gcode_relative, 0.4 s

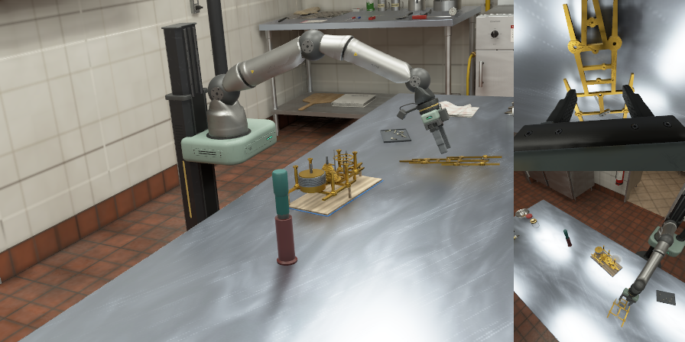R 820 33 814, 39 -7 -92, -15 98 -14, 72. Base. Camera 1361 -1894 1443, -51 80 -32, 85 51 -9

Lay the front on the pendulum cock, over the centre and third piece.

G91 G1 X11.8 Y-1.8 Z-25.4 A0.1 B-0.3 C0.0 S71.6
